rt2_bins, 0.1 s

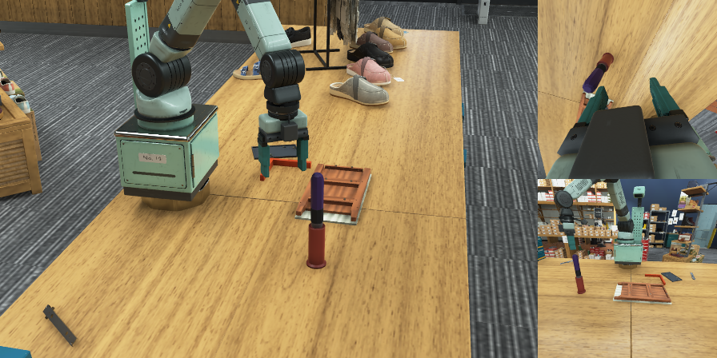R 388 -322 268, 1 0 -100, -83 -56 -1, 76. Camera 688 -1697 901, -21 88 -43, 97 23 -1

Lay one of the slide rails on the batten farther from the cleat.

0 113 118 125 128 129 131 48
